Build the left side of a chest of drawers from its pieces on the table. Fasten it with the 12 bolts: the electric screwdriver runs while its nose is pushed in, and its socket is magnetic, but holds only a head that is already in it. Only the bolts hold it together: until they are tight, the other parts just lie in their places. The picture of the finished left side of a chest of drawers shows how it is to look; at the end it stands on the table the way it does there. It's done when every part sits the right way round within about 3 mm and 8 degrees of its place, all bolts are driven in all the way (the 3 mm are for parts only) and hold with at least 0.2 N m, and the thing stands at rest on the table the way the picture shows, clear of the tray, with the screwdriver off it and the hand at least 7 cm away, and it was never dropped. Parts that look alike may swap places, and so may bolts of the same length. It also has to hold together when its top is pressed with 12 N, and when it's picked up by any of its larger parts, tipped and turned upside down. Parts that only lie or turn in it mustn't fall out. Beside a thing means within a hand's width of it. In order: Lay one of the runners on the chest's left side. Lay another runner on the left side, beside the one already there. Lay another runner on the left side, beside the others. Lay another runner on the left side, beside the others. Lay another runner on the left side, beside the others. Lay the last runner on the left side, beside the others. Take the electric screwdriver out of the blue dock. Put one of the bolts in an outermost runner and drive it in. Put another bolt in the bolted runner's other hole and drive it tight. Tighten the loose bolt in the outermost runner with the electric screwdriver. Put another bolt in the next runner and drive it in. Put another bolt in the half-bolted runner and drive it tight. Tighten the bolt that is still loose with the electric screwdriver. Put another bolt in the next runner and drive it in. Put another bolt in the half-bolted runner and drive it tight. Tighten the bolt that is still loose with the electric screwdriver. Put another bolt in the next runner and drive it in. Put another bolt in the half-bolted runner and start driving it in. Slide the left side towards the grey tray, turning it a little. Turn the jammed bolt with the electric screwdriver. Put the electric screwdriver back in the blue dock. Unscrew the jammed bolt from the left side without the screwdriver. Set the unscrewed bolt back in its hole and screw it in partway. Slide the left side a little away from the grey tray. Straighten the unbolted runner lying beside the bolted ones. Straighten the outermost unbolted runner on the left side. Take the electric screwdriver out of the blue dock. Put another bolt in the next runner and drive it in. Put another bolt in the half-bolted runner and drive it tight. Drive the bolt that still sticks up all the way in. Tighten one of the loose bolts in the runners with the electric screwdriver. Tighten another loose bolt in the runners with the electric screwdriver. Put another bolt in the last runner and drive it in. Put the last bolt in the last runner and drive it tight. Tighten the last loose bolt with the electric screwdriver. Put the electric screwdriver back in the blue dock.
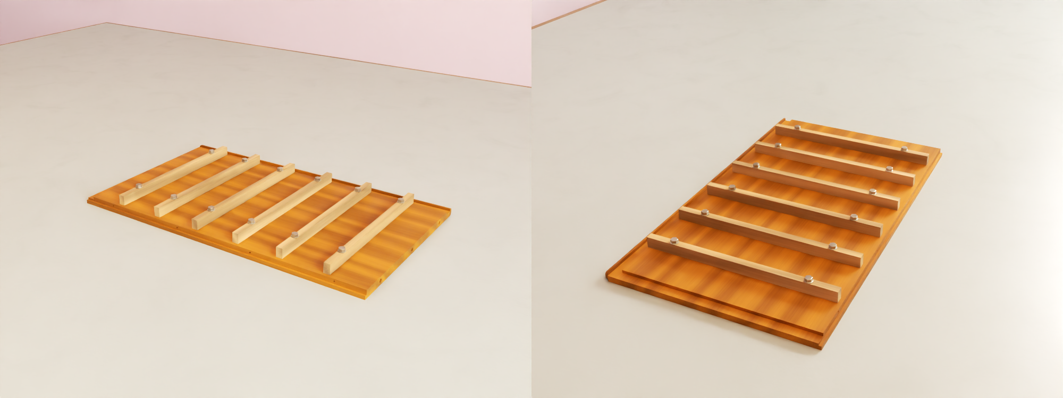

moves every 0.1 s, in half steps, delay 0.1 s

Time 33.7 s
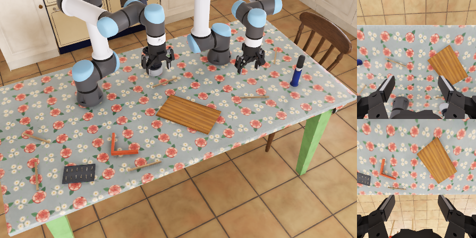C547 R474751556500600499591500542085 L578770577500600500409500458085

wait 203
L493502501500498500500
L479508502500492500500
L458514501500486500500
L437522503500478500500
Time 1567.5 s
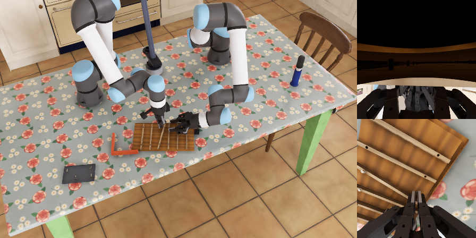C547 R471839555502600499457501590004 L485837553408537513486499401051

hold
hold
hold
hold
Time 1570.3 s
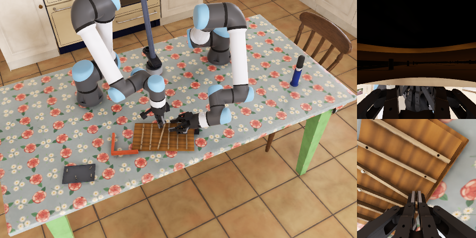C547 R471839555501600499457501590004 L485837553408537513486499401051

hold
hold
hold
hold
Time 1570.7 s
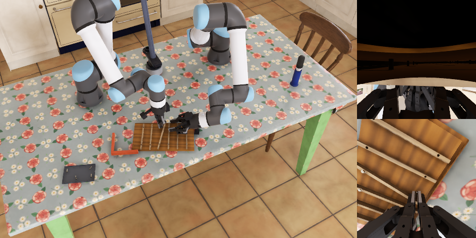C547 R471839555501600499457501590004 L485837553408537513486499401051

hold
hold
hold
hold
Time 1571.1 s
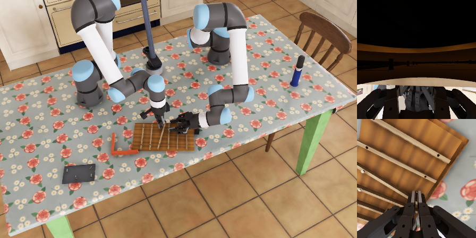C547 R471839555501600499457501590004 L485837553408537513486499401051

hold
hold
hold
hold
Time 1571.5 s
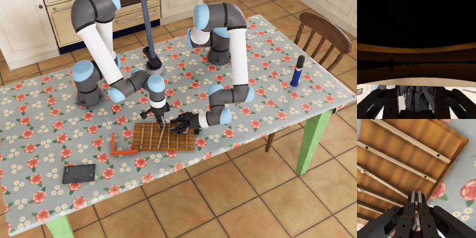C547 R471839555501600499457501590004 L485837553408537513486499401051

hold
hold
hold
hold
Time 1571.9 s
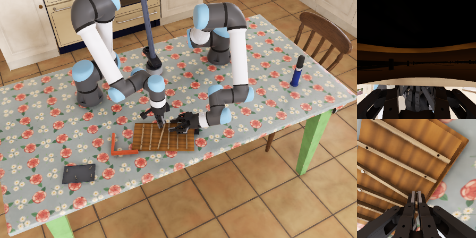C547 R471839555501600499457501590004 L485837553408537513486499401051

hold
hold
hold
hold
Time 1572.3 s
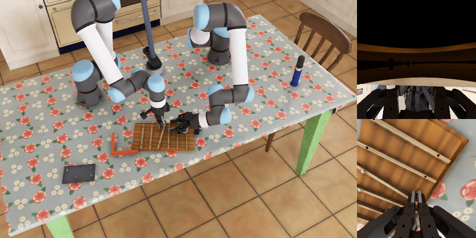C547 R471839555501600499457501590004 L485837553408537513486499401051

hold
hold
hold
hold
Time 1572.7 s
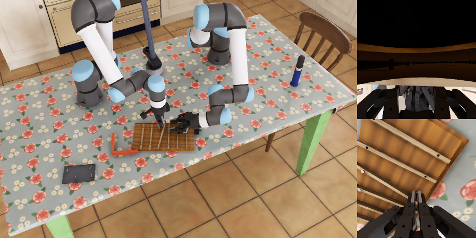C547 R471839555501600499457501590004 L485837553408537513486499401051

hold
hold
hold
hold
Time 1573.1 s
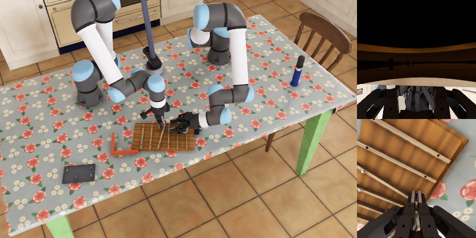C547 R471839555501600499457501590004 L485837553408537513486499401051

hold
hold
hold
hold
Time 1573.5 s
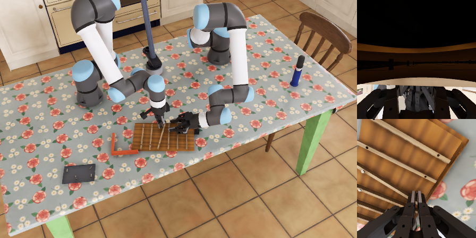C547 R471839555501600499457501590004 L485837553408537513486499401051

hold
hold
hold
hold
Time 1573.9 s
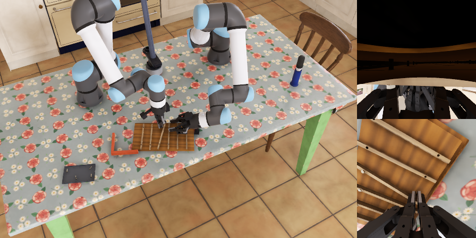C547 R471839555501600499457501590004 L485837553408537513486499401051

hold
hold
hold
hold
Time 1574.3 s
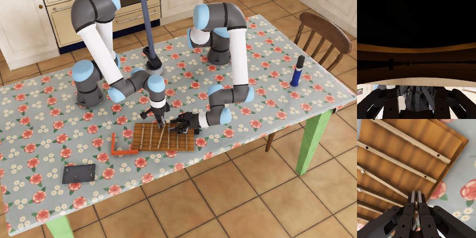C547 R471839555501600499457501590004 L485837553408537513486499401051

hold
hold
hold
hold
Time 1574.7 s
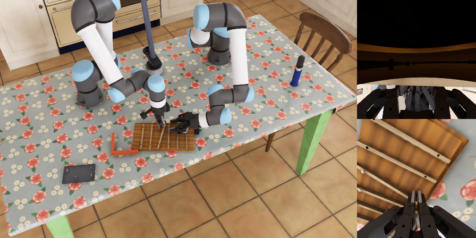C547 R471839555501600499457501590004 L485837553408537513486499401051

hold
hold
hold
hold
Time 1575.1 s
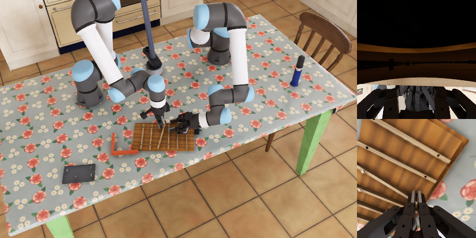C547 R471839555501600499457501590004 L485837553408537513486499401051

hold
hold
hold
hold
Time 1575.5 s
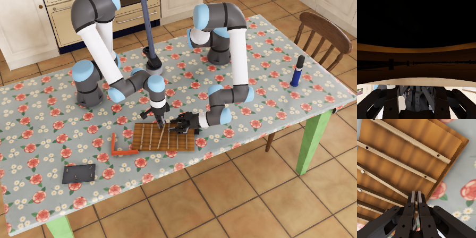C547 R471839555501600499457501590004 L485837553408537513486499401051

hold
hold
hold
hold
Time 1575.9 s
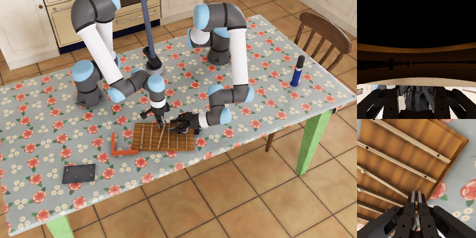C547 R471839555501600499457501590004 L485837553408537513486499401051

hold
hold
R501500503
R500496504500500500508
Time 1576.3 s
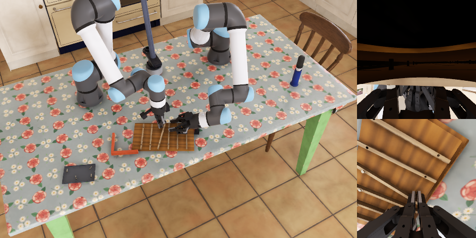C547 R471839555501600499457501590004 L485837553408537513486499401051

R498496504500510500500
R499496502500524500500
R500498500500530500500
R500500500500530500500
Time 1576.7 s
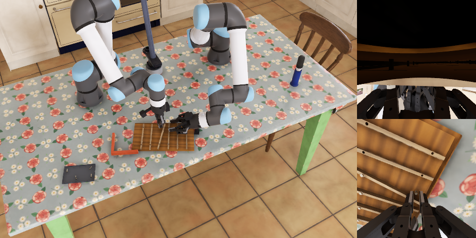C547 R471838555501600499468501595012 L485837553408537513486499401051

R500500500500530500500
R500500500500530500500
R500500500500532500500
R500500500500532500500
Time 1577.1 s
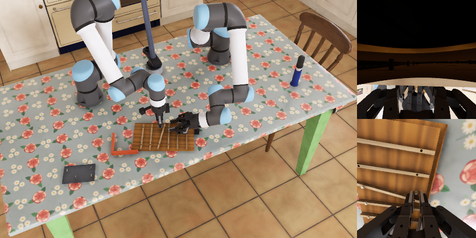C547 R471838555501600499491501600012 L485837553408537513486499401051

R500500500502530501500
R500500500502528501500
R500502500500520500500
R500504500
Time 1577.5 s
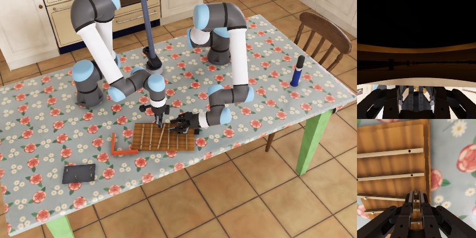C547 R471838555501600499513500599012 L485837553408537513486499401051

R500504500
R500504500
hold
hold
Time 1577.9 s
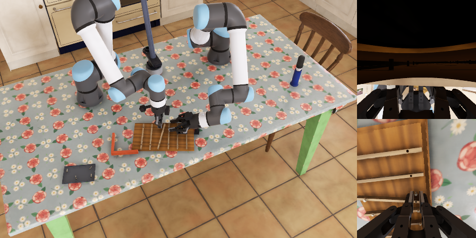C547 R471839555501600499514501599012 L485837553408537513486499401051

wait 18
R500500500500500500488
hold
hold
R500506500
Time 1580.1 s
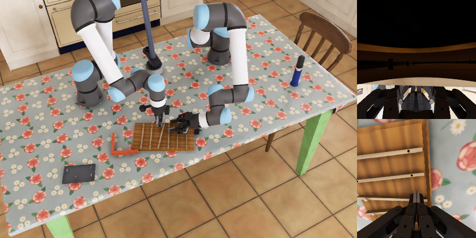C547 R471839555501600499514501599000 L485837553408537513486499401051

hold
hold
hold
hold
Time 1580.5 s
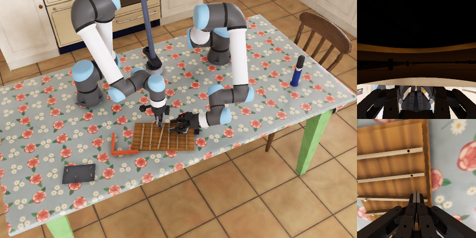C547 R471839555501600499514501599000 L485837553408537513486499401051

hold
hold
hold
hold
